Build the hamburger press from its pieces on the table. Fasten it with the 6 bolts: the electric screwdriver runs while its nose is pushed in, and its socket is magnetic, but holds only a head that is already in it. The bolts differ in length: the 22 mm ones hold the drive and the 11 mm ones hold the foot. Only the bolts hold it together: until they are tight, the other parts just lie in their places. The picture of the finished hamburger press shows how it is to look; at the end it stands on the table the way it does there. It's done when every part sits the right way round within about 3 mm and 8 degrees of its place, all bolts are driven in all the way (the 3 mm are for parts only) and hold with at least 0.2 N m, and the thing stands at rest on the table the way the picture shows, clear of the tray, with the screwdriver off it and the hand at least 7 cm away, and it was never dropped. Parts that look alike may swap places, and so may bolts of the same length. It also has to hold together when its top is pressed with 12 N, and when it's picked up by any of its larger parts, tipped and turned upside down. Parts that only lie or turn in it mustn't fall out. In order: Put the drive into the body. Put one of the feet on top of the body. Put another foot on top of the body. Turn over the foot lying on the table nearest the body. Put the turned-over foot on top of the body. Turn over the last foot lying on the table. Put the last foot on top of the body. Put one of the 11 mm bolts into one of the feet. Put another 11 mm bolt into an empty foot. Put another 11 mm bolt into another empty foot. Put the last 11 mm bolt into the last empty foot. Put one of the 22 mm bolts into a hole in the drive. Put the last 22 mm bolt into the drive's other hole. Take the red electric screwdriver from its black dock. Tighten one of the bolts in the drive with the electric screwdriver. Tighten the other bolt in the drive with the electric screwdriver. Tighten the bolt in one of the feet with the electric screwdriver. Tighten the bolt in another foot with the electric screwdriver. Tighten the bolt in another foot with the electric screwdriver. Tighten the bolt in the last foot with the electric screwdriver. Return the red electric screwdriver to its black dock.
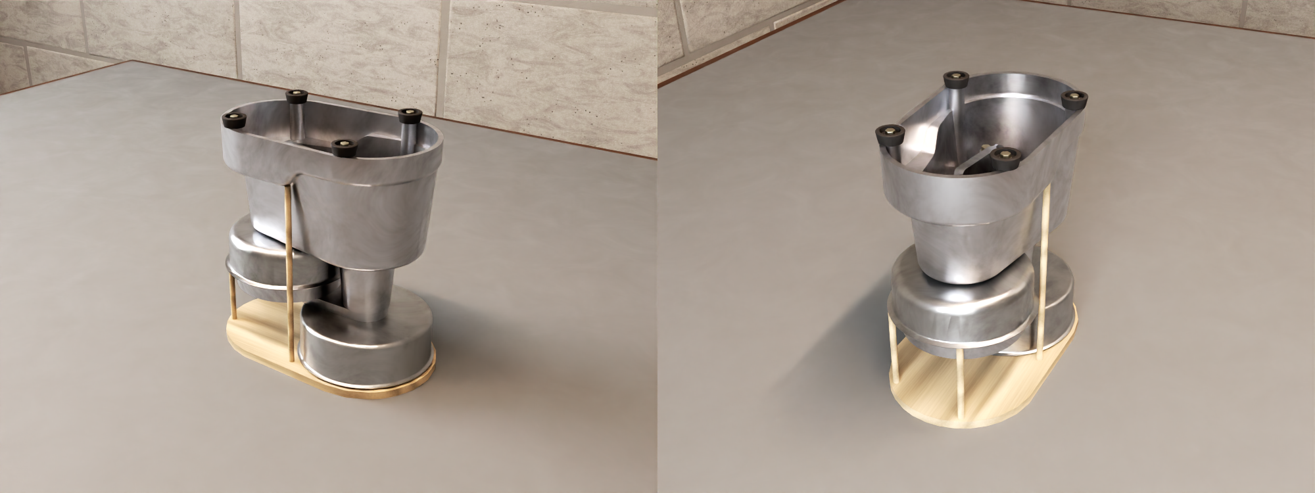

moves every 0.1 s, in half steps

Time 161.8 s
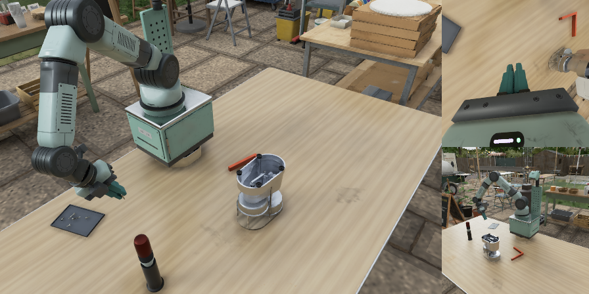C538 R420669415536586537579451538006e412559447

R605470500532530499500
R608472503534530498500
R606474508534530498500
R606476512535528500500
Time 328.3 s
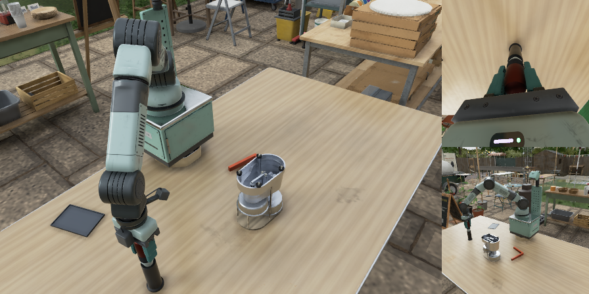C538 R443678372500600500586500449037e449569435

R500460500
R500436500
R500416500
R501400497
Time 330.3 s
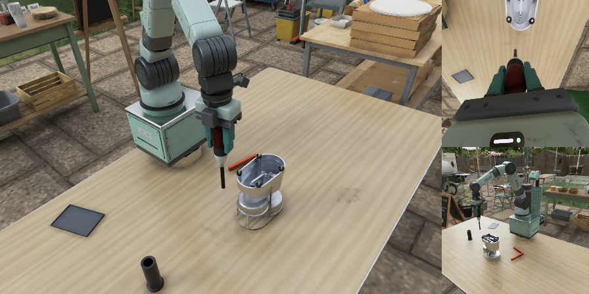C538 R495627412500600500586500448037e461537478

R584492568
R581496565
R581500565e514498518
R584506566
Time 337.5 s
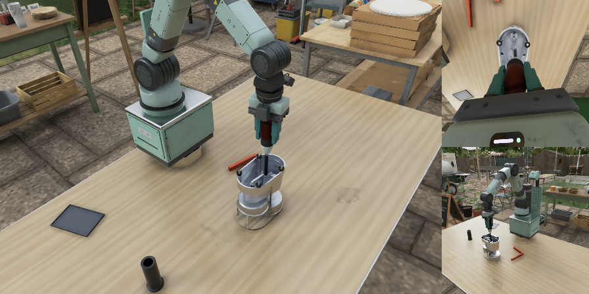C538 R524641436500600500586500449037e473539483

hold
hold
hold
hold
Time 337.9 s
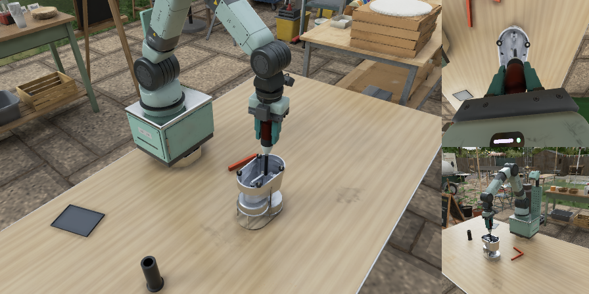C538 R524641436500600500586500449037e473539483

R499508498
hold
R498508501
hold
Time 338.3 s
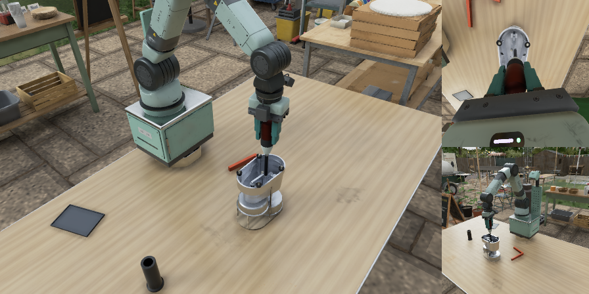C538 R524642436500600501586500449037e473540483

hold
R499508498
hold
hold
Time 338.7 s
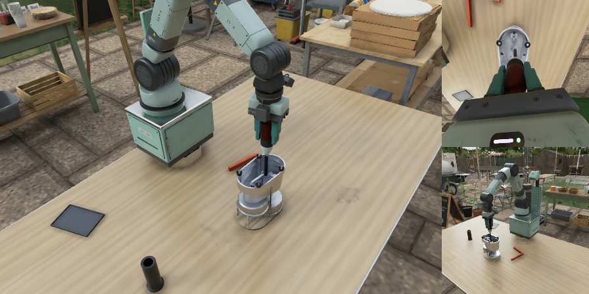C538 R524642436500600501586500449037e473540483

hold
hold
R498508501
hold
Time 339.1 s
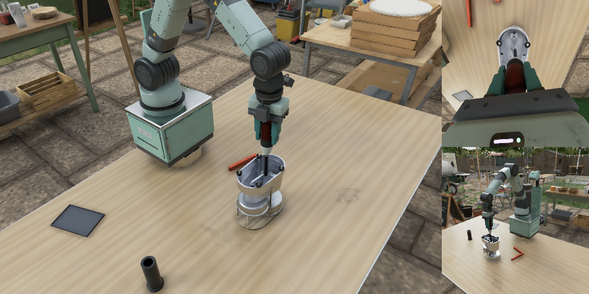C538 R524642436500600501586500449037e473540483

hold
hold
hold
hold
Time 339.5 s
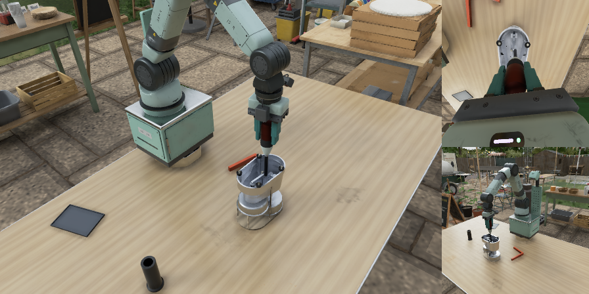C538 R524642436501600500586500449037e473539483

R499508498
hold
hold
hold
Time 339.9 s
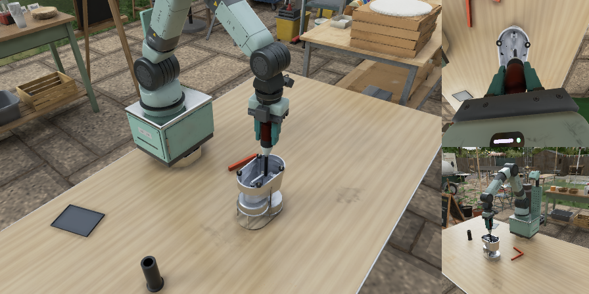C538 R524642436500600501586500449037e473540482

R498508501
hold
hold
hold
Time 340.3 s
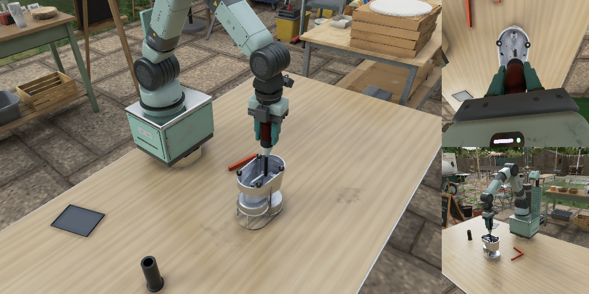C538 R524642436501600500586500449037e473540483

R500508500
hold
hold
hold
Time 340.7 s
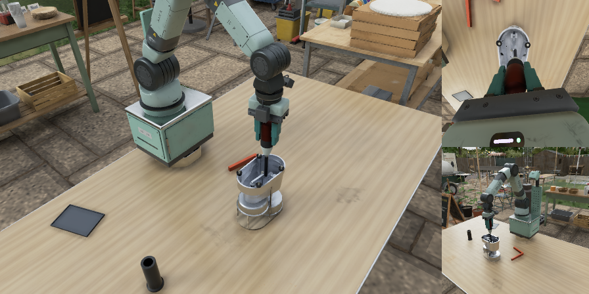C538 R524643436500600500586500449037e473540483

hold
R500508500
hold
hold
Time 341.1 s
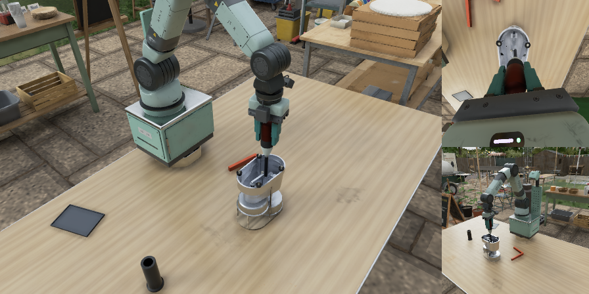C538 R524643436500600500586500449037e474540483

R497508499
hold
hold
hold
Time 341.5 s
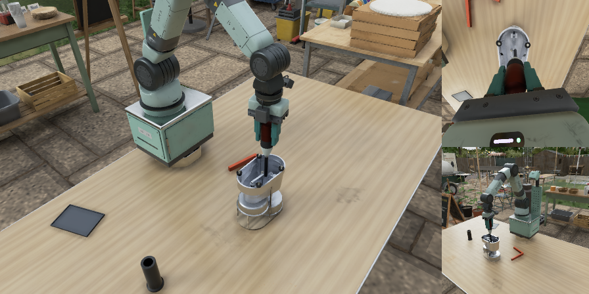C538 R524643436500600500586500449037e473540482

hold
hold
hold
hold
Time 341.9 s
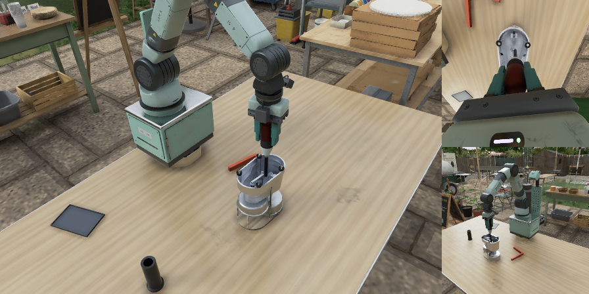C538 R524643436500600500586500449037e473540482

hold
hold
hold
hold
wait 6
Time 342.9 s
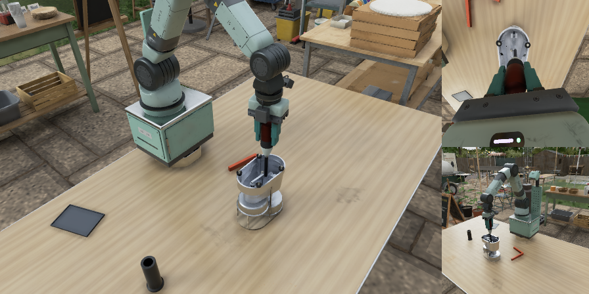C538 R524643436500600500586500449037e473540482

hold
hold
hold
hold
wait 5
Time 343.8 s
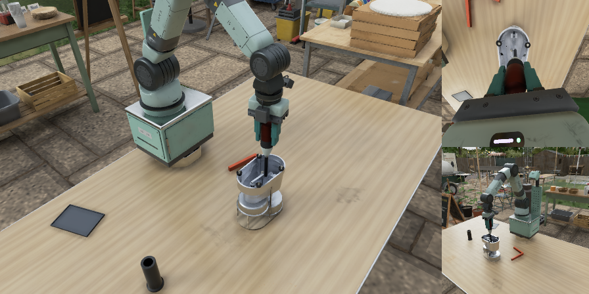C538 R524643436500600500586500449037e473540482

hold
hold
hold
hold
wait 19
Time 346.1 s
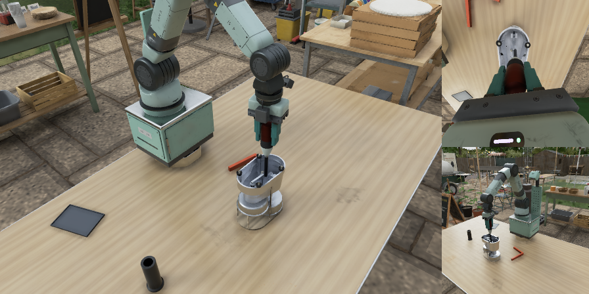C538 R524643436500600500586500449037e473540482

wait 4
R500506500
R500498500
R500488500
R499478498
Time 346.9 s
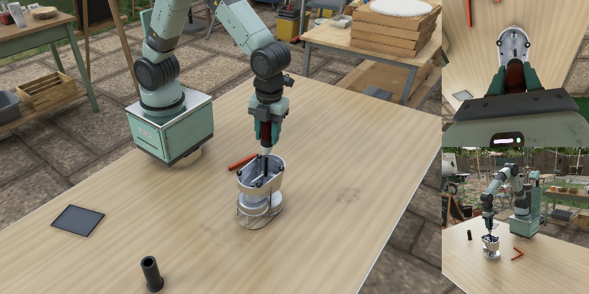C538 R524642436500600500586500449037e473540483

R500472500
R495472504
R491484510
R488494512
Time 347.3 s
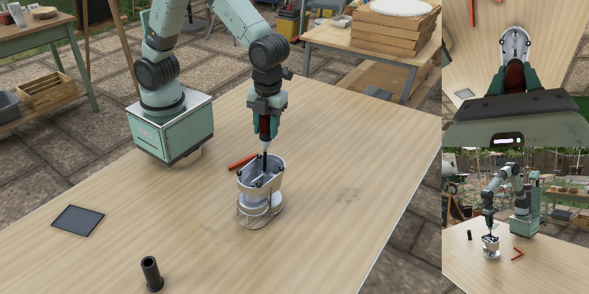C538 R522637437500600500586500448037e471538485

R489504509
R492504506
hold
hold
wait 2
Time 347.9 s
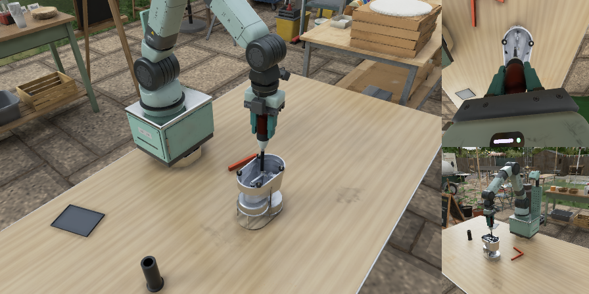C538 R521638438500600500586500448037e470537486

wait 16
R500500500
R501502502
R501502502
R501502502
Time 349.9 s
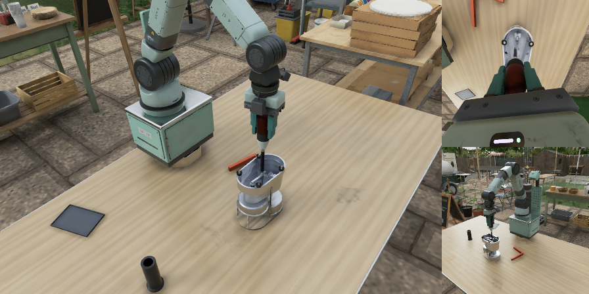C538 R521639438500600500586500448037e470537486

R500502500
R500504500
hold
R500502500
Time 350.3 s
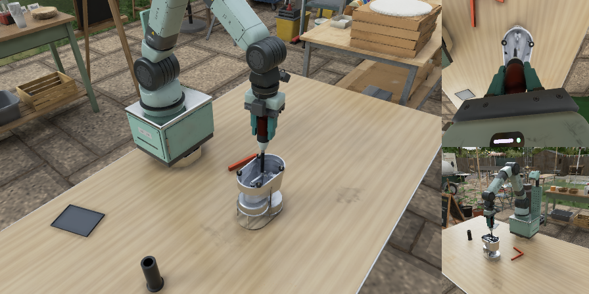C538 R521640438500600500586500448037e471538485

hold
R500502500
hold
hold
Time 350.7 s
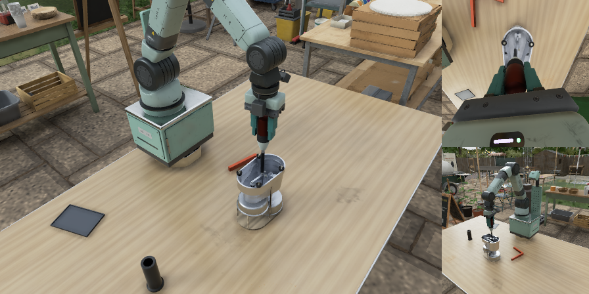C538 R521640438500600500586500448037e471538485

hold
R500504500
hold
hold
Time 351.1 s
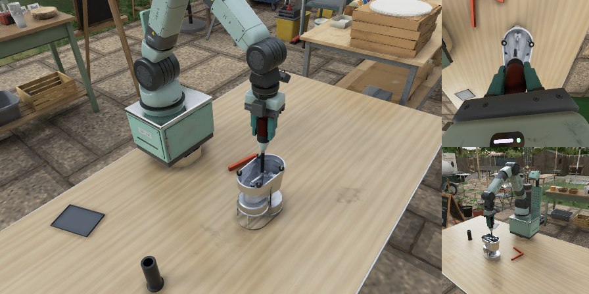C538 R521640438500600500586500448037e471538485

hold
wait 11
R500504500
R498506501
hold
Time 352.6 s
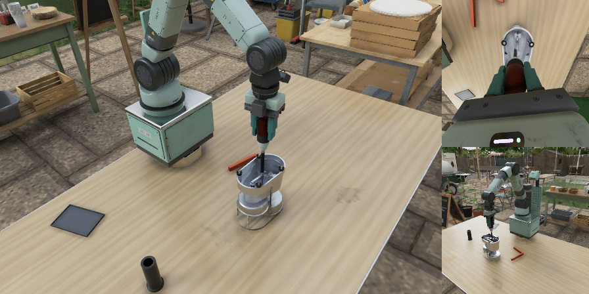C538 R521640438500600500586500449037e471538485

R498506501
R501508502
R500508500
R500506500
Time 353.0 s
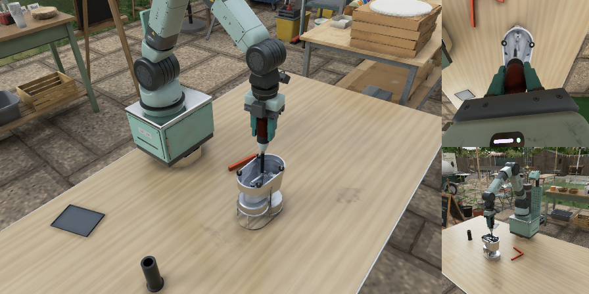C538 R521641438500600500586500449037e471538485

hold
hold
hold
hold
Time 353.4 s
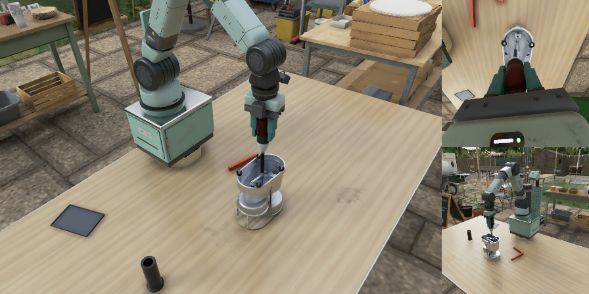C538 R521641438500600500586500448037e471538485

hold
hold
hold
hold
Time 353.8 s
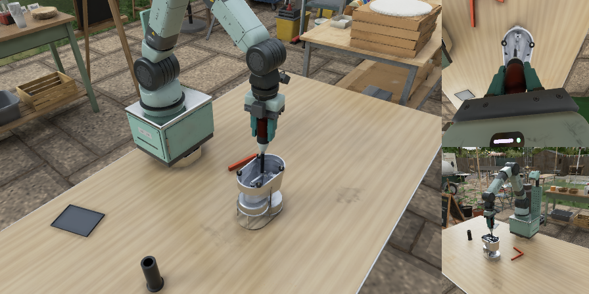C538 R521641438500600500586500449037e471538485

hold
hold
hold
hold
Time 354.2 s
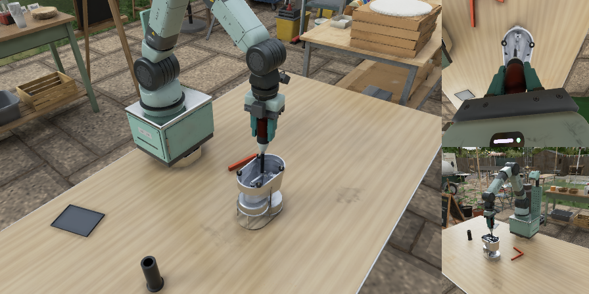C538 R521641438500600500586500448037e471538485

R500506500
R500508500
R500508500
R500508500
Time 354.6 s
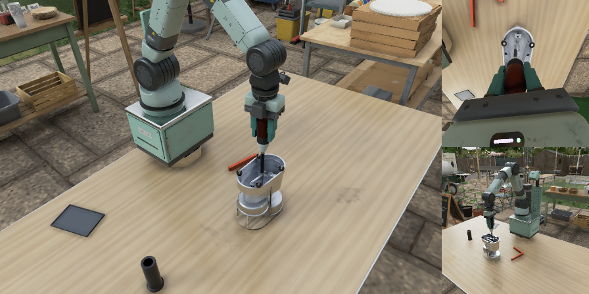C538 R521641438500600500586500449037e471538485

hold
hold
hold
hold
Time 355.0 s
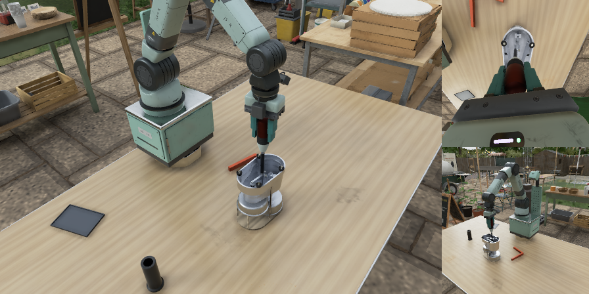C538 R521642438500600500586500449037e471538485

hold
hold
hold
R500506500
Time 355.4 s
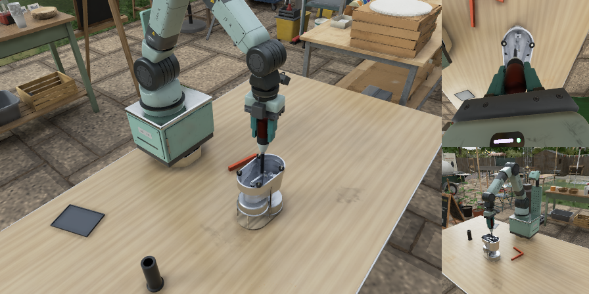C538 R521642438500600500586500449037e471538485

hold
hold
R500506500
hold
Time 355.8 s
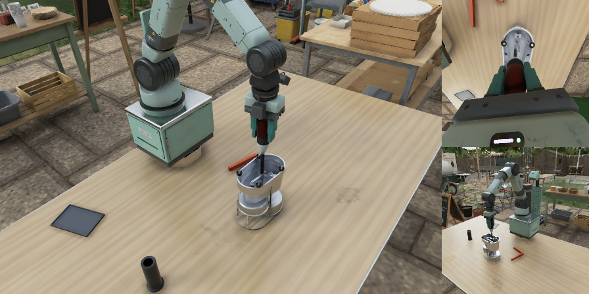C538 R521642438500600500586500449037e471538485

R498506501
hold
R500506500
R500506500
